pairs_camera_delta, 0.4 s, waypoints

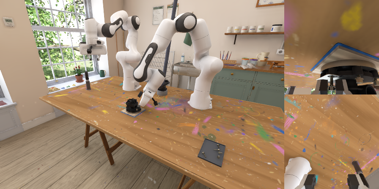R -376 -280 1078, 0 93 37, -100 0 -2, 47. L -11 68 1028, -51 76 40, -13 39 -91, 11. Camera 1252, 0 -93 -37

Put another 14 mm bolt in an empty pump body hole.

L: position x=+1 y=+3 z=-2 rotation rx=+0.0 ry=+0.0 rz=-0.1 grip=-11
